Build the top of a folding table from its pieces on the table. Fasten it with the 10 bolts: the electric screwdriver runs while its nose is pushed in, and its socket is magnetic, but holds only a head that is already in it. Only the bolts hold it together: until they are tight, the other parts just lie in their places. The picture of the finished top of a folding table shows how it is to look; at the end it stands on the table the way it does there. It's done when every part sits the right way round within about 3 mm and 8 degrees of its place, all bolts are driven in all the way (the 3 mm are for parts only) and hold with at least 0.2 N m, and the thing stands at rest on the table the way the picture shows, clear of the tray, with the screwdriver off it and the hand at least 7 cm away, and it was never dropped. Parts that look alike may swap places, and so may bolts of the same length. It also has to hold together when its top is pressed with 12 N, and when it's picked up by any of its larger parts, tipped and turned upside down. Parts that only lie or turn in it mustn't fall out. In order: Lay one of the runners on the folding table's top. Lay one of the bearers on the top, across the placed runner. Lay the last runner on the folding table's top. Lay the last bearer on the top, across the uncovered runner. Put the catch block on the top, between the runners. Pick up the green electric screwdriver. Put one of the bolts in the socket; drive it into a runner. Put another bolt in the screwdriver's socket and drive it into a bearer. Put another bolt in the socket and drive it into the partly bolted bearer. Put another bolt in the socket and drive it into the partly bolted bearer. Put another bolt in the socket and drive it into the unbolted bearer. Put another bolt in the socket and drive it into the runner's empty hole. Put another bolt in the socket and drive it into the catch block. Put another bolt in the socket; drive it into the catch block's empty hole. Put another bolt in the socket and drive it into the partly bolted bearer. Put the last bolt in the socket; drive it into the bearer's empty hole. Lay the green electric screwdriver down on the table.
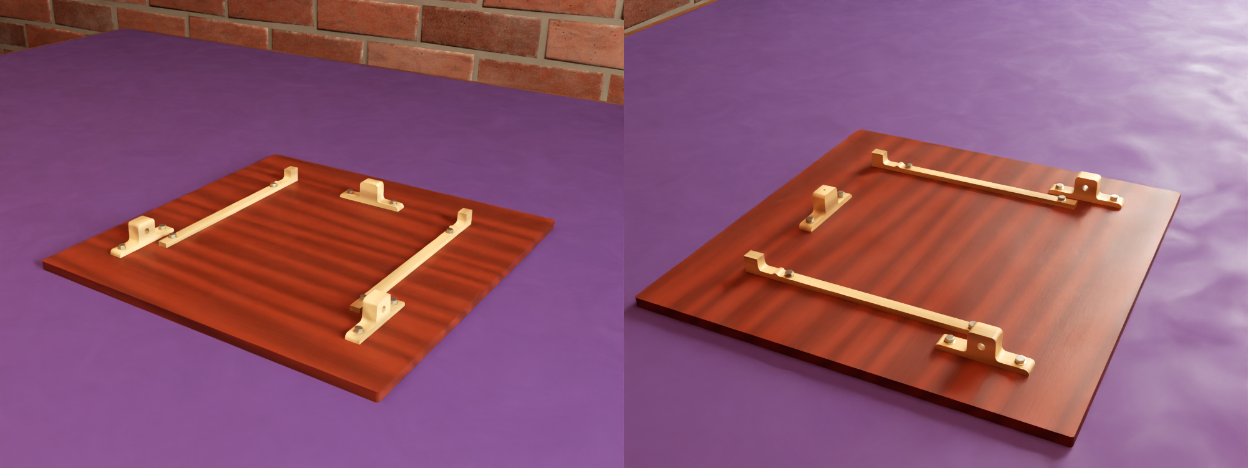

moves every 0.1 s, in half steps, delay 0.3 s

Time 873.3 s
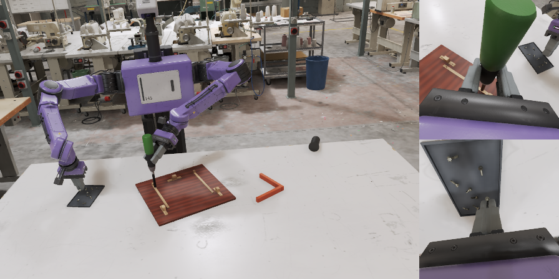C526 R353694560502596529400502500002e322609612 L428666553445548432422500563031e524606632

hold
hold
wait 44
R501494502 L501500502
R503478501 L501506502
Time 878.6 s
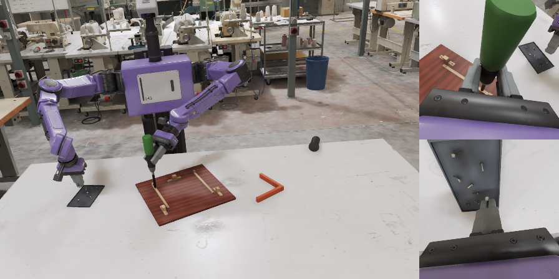C526 R355690560502596527400503499002e321607613 L428667553445548432422500563031e524607632

R596502506457476487500
R600502506456474485500
R599502507454474486500 L499510498
R599498507454474486500
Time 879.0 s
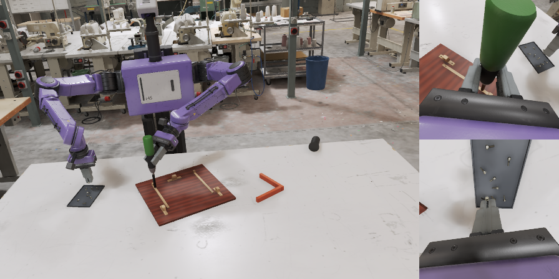C526 R367688561505600507401506486002e317606617 L428667553444548432422500563031e524608632

R598498510454476486500
R598496510456476485500 L501510497
R599496512456474485500
R601496510454474486500 L501510497
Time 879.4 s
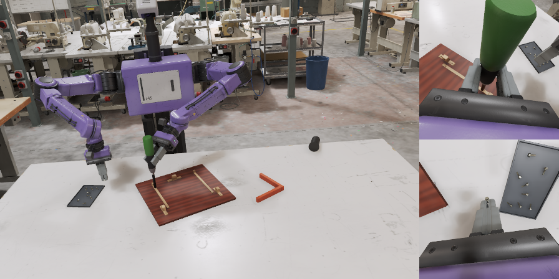C526 R382689561512598484405507471002e316607618 L428667553445548432422500563031e524608632

R601496510454474486500
R598498510457474487500 L500510500
R593504510459476488500
R578516508465480489500 L500510500
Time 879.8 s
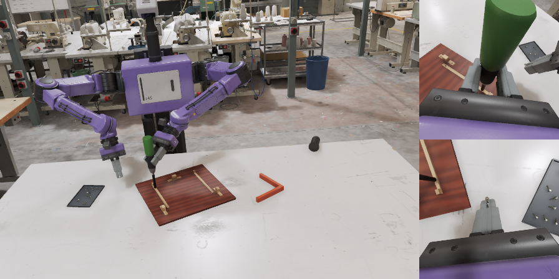C526 R399688563524589461411504455002e317608617 L428668553445548432422500563031e524608632

R556538507476486491500
R533554503 L501512497
R514558500
R504552500497498499500
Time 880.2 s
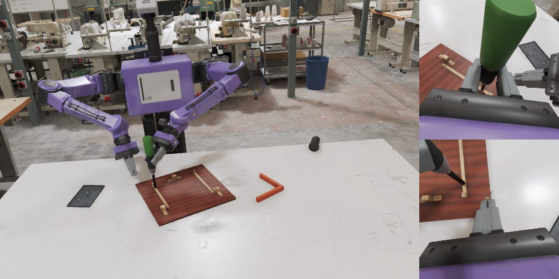C526 R410690564533580449416500446002e321610613 L428668553445548432422500563031e524609632

R502540499
R500528500 L500512500
hold
R499508498
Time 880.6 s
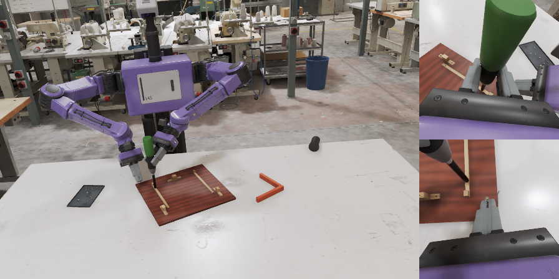C526 R412699564535578448417500445002e324614610 L428668553445548432422500563031e524609632

R499506498
L501510497
hold
hold
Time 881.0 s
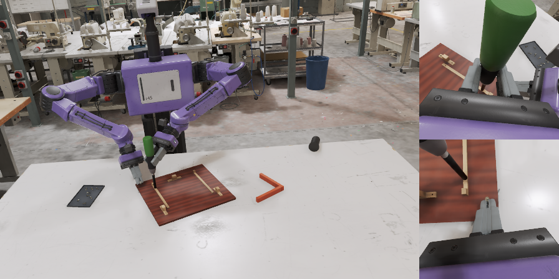C526 R412700564535578447417500445002e324615610 L428668553445547432422500563031e524609632

hold
hold
hold
hold
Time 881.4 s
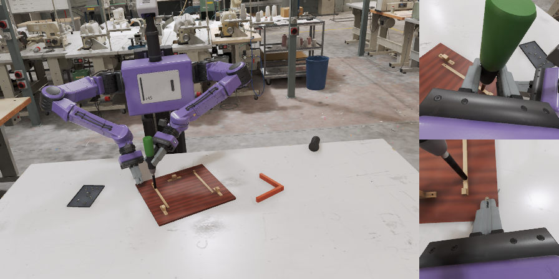C526 R412700564535578447417500445002e324615610 L428668553445547432422500563031e524609632

hold
hold
hold
hold
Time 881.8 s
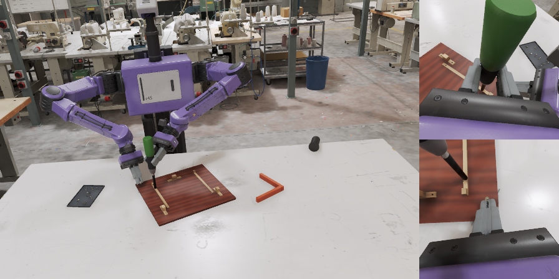C526 R412700564535578447417500445002e324615610 L428668553445548431422500562031e524609632

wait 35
L501508497
L501504497500496500500
L501494497
L501478497
R499502498 L499462498500498500500
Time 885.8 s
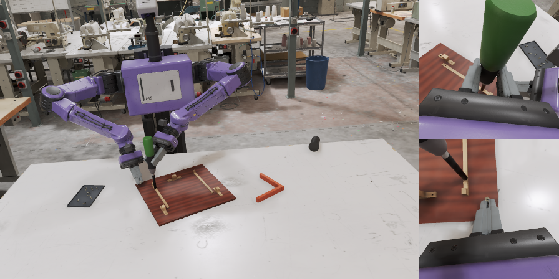C526 R412700564535578447417500445002e324615610 L428668553445548432422500563031e524609632

R500490500 L499446498
R500480500 L500434500
R501468502 L501442502
R499466503 L501454502e493454511
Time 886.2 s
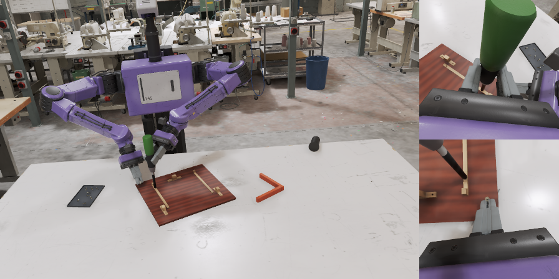C526 R412700564535578448417500445002e324615610 L428664553446548431421500562031e524605633

R499476503 L501470502
R501486502
hold
hold
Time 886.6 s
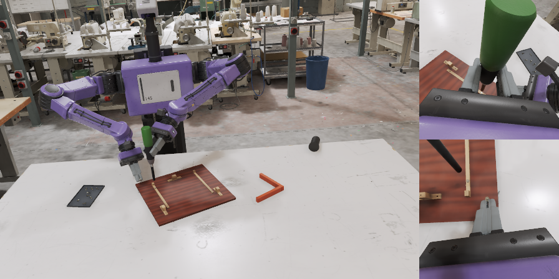C526 R412695564535578448417500445002e323613611 L429656553446548431421500561031e523598634

hold
hold
hold
hold
hold
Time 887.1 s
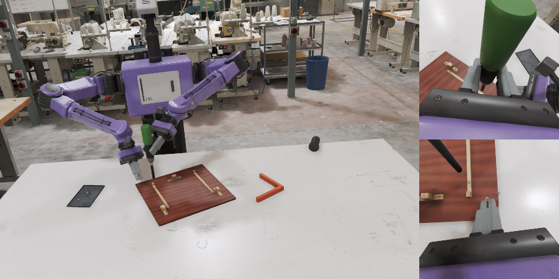C526 R412695564535578448417500445002e323613611 L429656553446548431421500561031e523597635

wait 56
R500488500 L501492502
R503474498499500498500 L499484503
R516464495492494495500 L502472503500502500500
R535464492485490488500 L503464505500508500500
R554470488478484483500 L509456506500514500500
R568474484472480477500 L514452508500522500500
R574476482468478475500 L518448510500526500500
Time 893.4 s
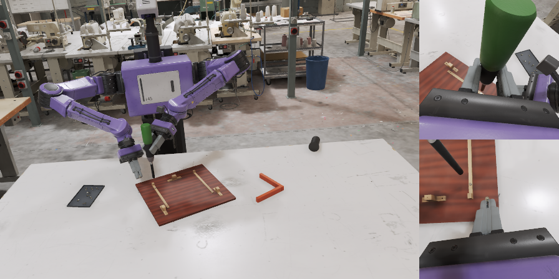C526 R413691564536577447417500444002e322612612 L429654553446548431421500562031e523595636

R575478484468476475500 L517444513498530501500
R568480488471478476500 L517444513498530501500
R559482492475480478500 L518446510498528501500
R546486495479484482500 L518460510499526498500
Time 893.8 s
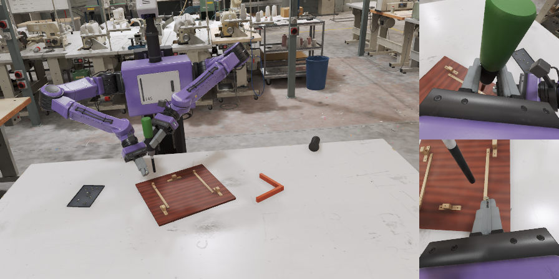C526 R424687561550564441423500436002e324616610 L431647554438548438429500570031e521584641

R535488495485488488500 L519476507499522498500
R524492497490492492500 L514498508500516500500
L510514505500510500500
L505522504
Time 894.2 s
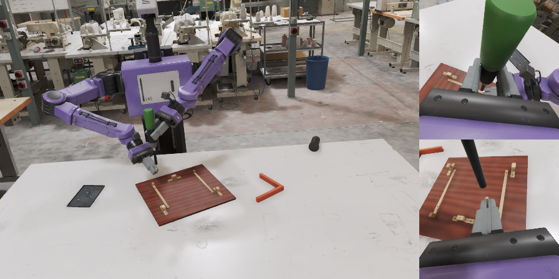C526 R433685559562550440430499428002e326622609 L433640556429548448441500580031e514572646

L501522502
L500514500
hold
hold
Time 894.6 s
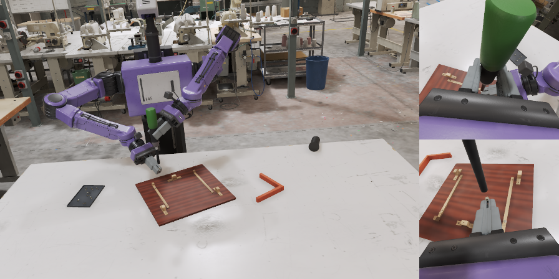C526 R435684558565547440432499426002e326623609 L434642557427548452445500584031e515573645

R498498501
hold
hold
hold
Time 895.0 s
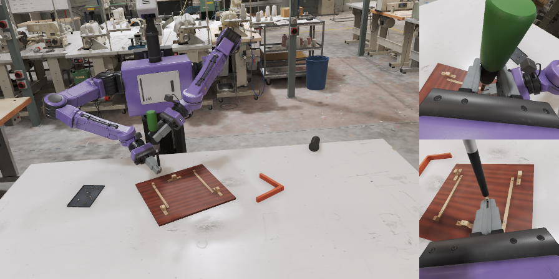C526 R435684558565546440432499426002e326623609 L434643557427548452445500584031e515574644

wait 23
L499500503
L498506501
L498508501
L499508498
L502506499
L500506500
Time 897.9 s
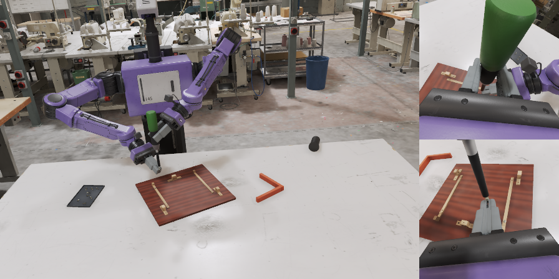C526 R435684558565546440432499426002e326623609 L434644557427548452445500584031e515575644

L501506502
L501506502
L501506502500502500500
hold
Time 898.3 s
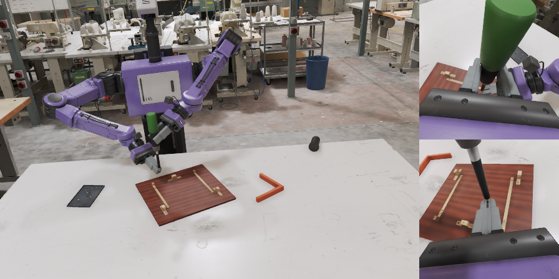C526 R435684558565547440432499426002e326623609 L434645557427548452445500584031e516576643

hold
L501502502500500500500
hold
hold
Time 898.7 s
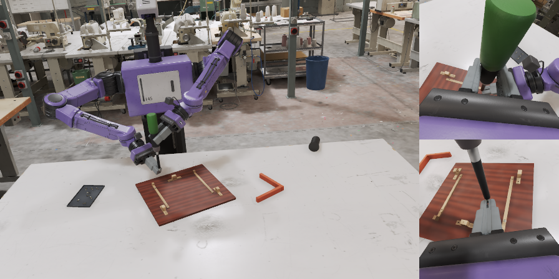C526 R435684558565547440432499426002e326623609 L434646557426548452446500584031e516577643

hold
hold
hold
R501496502
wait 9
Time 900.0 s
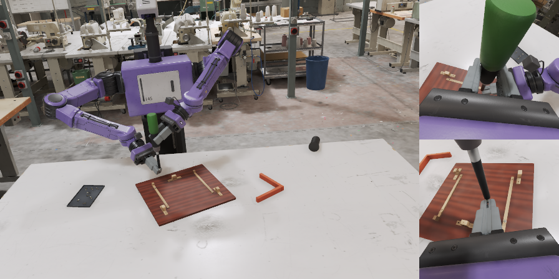C526 R435684558565547440432499426002e326623609 L435646557426548452446500584031e516577643

hold
hold
hold
hold
hold
L498502504
L497502507
L495502508
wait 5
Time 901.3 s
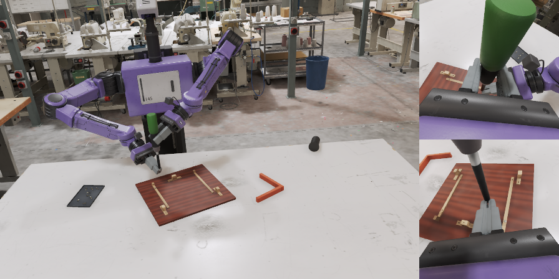C526 R435684559565547440432499426002e326623609 L434646557427548452446501584031e517577643

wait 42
R500498500499500498514
R500498500499500498511
hold
hold
R496504505 L501494502
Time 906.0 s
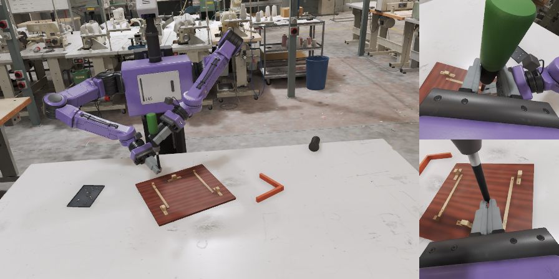C526 R435684558565546440432499426013e326623609 L434646558426548453446500584031e517577643

R485510514501502502500 L501490502
R468516520505504504500 L501482502
R446518515516508507500 L500470500
R429516507525514510500 L504464488
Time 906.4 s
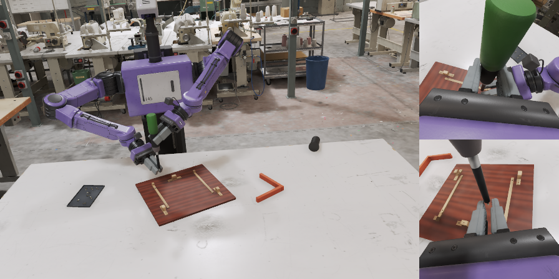C526 R435684559565546440432499427013e325624609 L434646558426548452446500584031e517577643

R417512495535520511500 L515476460500502500500
R413512488540522515500 L525498426
R412512479543524516500 L533522397500502500500
R413512477544524518503 L534538380498504501500
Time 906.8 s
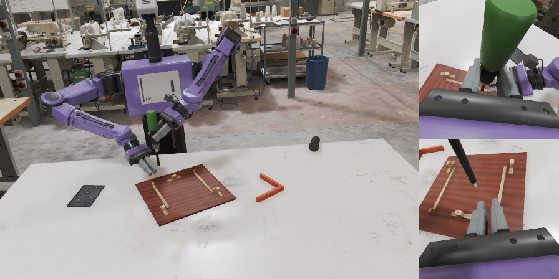C526 R425687561559555441428504431013e320620613 L434642556426548453446500584031e514574644

R412510479546524516500e491450515 L533546376
R411508482546524516496 L530550385497502499500
R410508483546524516500 L523552401497502499500
R410508483547524518500 L518556423
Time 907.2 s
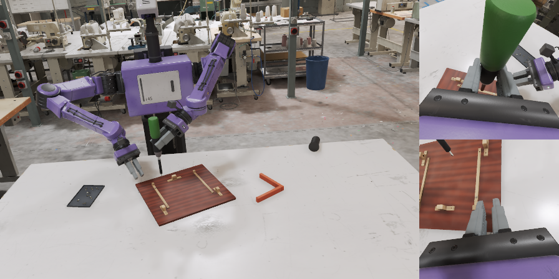C526 R409689558545574451418512444016e318611616 L440648536425548455448499586031e507582635

R410506483547524518500 L514560447
R408506484547524518500 L510560468
R409504486546524516500 L508554483
R409504486546524516503 L506542494
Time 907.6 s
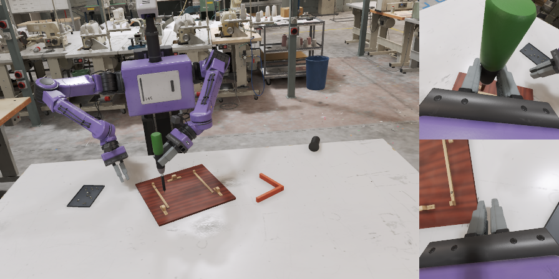C526 R397691556533587463411516457012e317606617 L442655525424548455449500586031e500596626

R409504486546524516500 L503526498
R411502485544524518495
R412502487544524518500
R413500488544524518500
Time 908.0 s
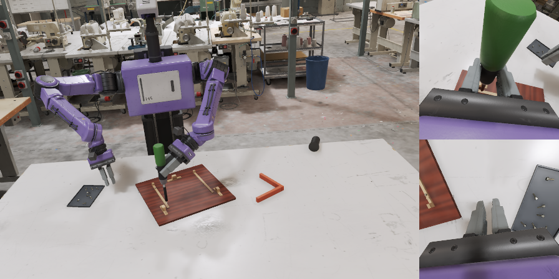C526 R382691554522596482405516473015e318605617 L443663523425548455449501586031e500603624

R411500489546524516500
R413500488546524516500
R419500487543524516500
R429504488537520515500
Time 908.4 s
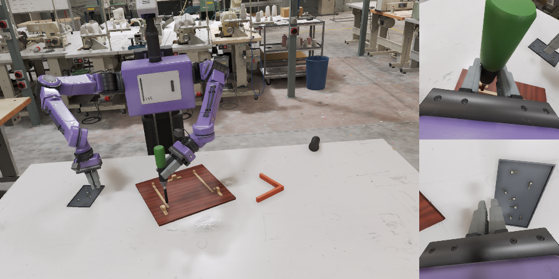C526 R368691552512599503401512489009e322604613 L443664523425548455449501586031e500603624

R443520491531516512500
R458532493522512510500
R473540498
R486536500
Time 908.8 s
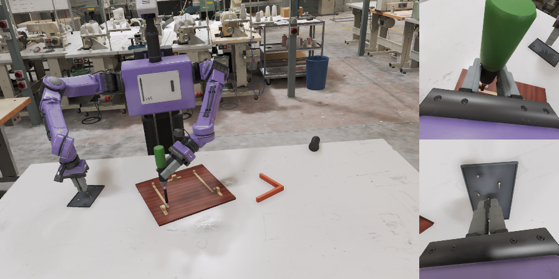C526 R357692550506597523400505502009e329606608 L443664523425548455449501586031e500603624

R494524501
R498512501 L499496503
R500504500500500500500
hold
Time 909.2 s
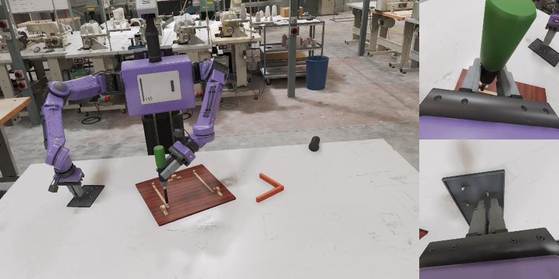C526 R353697550504596529400502506009e333610605 L443664523425548455449500586031e500603624

hold
hold
hold
hold
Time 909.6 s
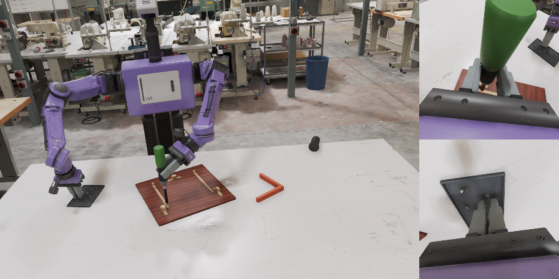C526 R353698550504596529400502506009e333610605 L443664523425548455449501586031e500603624

hold
hold
hold
hold
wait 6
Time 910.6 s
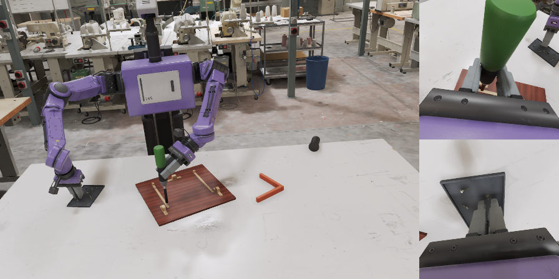C526 R353698550504596529400502506009e333610605 L443664523425548455449501586031e500603624

hold
hold
hold
hold
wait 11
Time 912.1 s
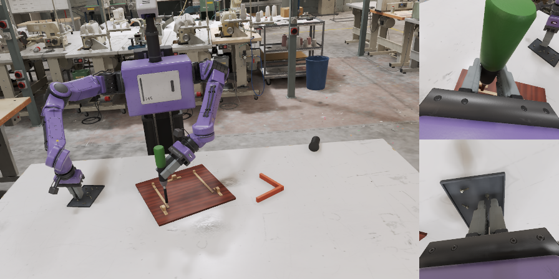C526 R353698550504596529400502506009e333610605 L443664523425548455449501586031e500603624

hold
hold
hold
hold
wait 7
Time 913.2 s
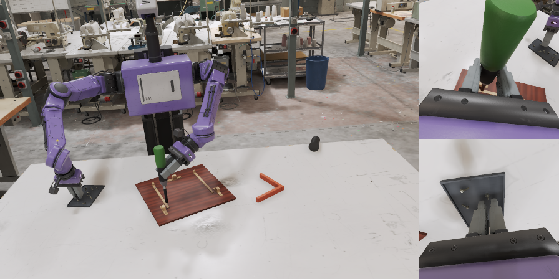C526 R353698550504596529400502506009e333610605 L443664523425548455449501586031e500603624

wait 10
L501498502
R499504503 L501502502
R501508502500502500500 L499504503
R502512503 L499506503
R501514502 L499506503
R501512502 L501506502
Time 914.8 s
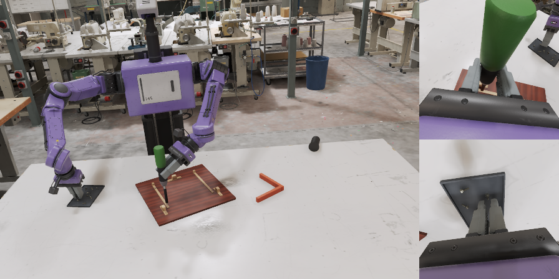C526 R353698550504596529400502506009e333610605 L443664523425548455449501586031e500604624

L500506500
R501504502
hold
hold
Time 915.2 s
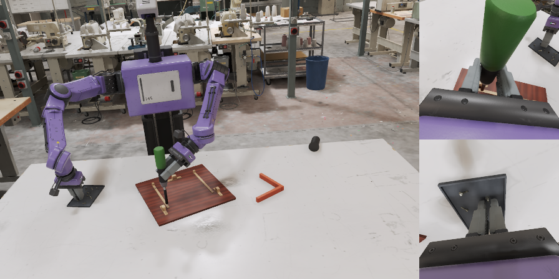C526 R354701550504595529400502507009e334612605 L443665523425548455449501586031e500604624

hold
R498502501500500500490
hold
hold
hold
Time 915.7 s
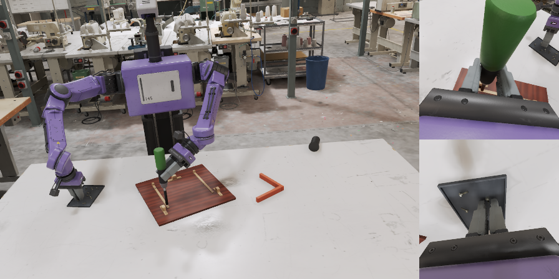C526 R354701550504596529400502507004e334611605 L443666523425548455449501586031e500605624

R498498501
R498490501
R498480501
R501468502
R501464502
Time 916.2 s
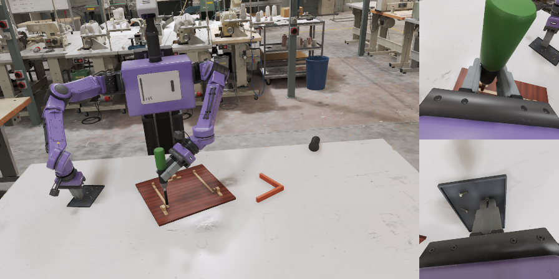C526 R354701550504596529400502507002e333611605 L443666523425548455449500586031e500605624

R502466503
R499472503
hold
hold
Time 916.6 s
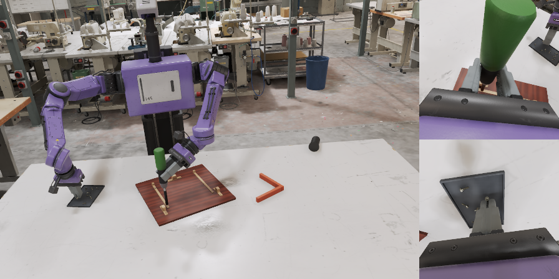C526 R354696550504596529400502507002e332609606 L443666523425548455449501586031e500605624

hold
hold
hold
hold
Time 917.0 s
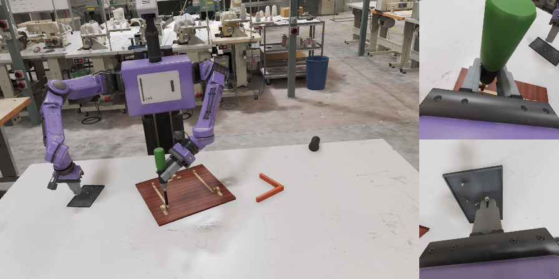C526 R353694550504596529400502507002e332608606 L443666523425548455449500586031e500605624

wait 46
R500498500 L501498502
R503486501 L499504503
R507472500498500501500 L499512503
R532464492488496500500 L499516503
R562464483478494499500 L501516502
R594476472466490498500
R614488464458488498500
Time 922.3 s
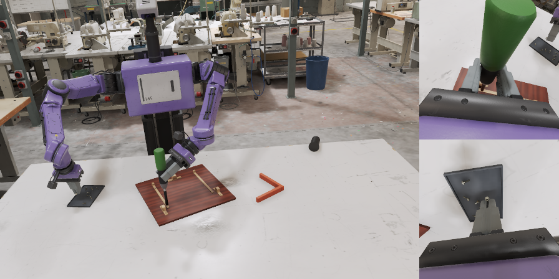C526 R354691550504596529400502507002e332606607 L443666523425548455449501586031e500605624

R625494462453488496500
R629498462452486495500 L497510499
R632498463450486496500
R634498462450486496500 L497512499
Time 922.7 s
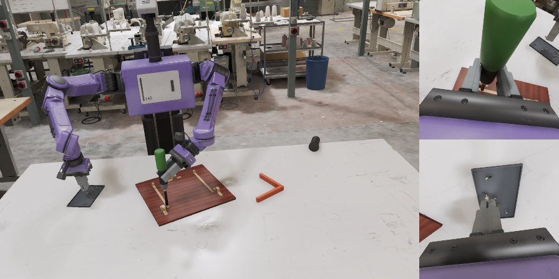C526 R367688546503599512400503501002e333603607 L443667523424547454449501586031e500606624

R637500462450486496500
R640500465450486496500
R640500465450486496500
R638498464450486496500
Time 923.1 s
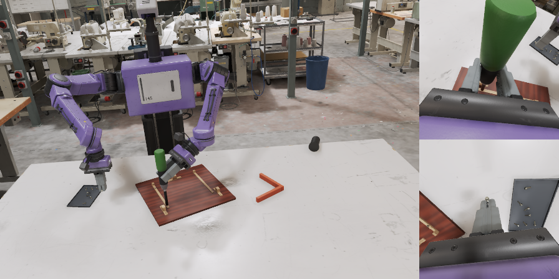C526 R387688540505599486400504493002e338601605 L443667523425547454449501586031e500606624

R633498464450486496500 L498512501
R629498465452486495500
R615508469457488496500
R596522473465490496500
